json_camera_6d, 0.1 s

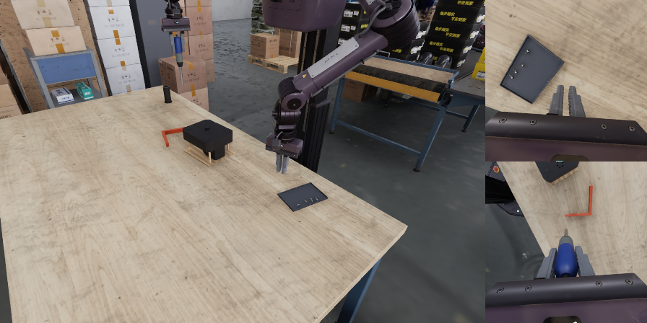R -277 -485 1177, -1 83 56, -91 23 -35, 30. L 135 26 946, 0 83 55, -86 -28 42, 8. Base. Camera 1394, 1 -83 -55
{"right": {"position": [-0.277, -0.485, 1.177], "rotation": [0.416, 0.510, -0.753, -0.909, 0.226, -0.350], "gripper": 0.030}, "left": {"position": [0.135, 0.026, 0.946], "rotation": [-0.503, 0.475, -0.722, -0.864, -0.281, 0.418], "gripper": 0.008}, "base": [0.000, 0.000, 0.000]}

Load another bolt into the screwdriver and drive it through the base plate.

{"right": {"position": [-0.278, -0.486, 1.177], "rotation": [0.416, 0.511, -0.752, -0.909, 0.226, -0.350], "gripper": 0.000}, "left": {"position": [0.151, 0.039, 0.936], "rotation": [-0.757, 0.356, -0.547, -0.653, -0.419, 0.631], "gripper": 0.009}, "base": [0.000, 0.000, 0.000]}
